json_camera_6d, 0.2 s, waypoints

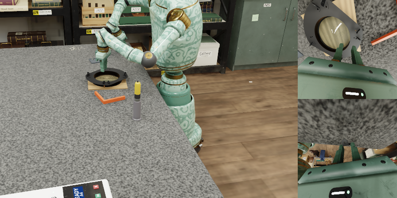R -178 -389 2659, 35 64 68, -67 -34 66, 22. L -265 -180 2126, -5 81 58, -32 54 -78, 26. Base. Camera 975, 4 -88 -47
{"right": {"position": [-0.178, -0.389, 2.659], "rotation": [-0.654, 0.691, -0.308, -0.668, -0.337, 0.664], "gripper": 0.022}, "left": {"position": [-0.265, -0.180, 2.126], "rotation": [0.945, 0.226, -0.235, -0.322, 0.538, -0.779], "gripper": 0.026}, "base": [0.000, 0.000, 0.000]}

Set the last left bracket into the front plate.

{"right": {"position": [-0.194, -0.389, 2.617], "rotation": [-0.568, 0.671, -0.477, -0.733, -0.148, 0.664], "gripper": 0.016}, "left": {"position": [-0.265, -0.203, 2.147], "rotation": [0.997, 0.079, -0.015, -0.063, 0.657, -0.752], "gripper": 0.026}, "base": [0.000, 0.000, 0.000]}
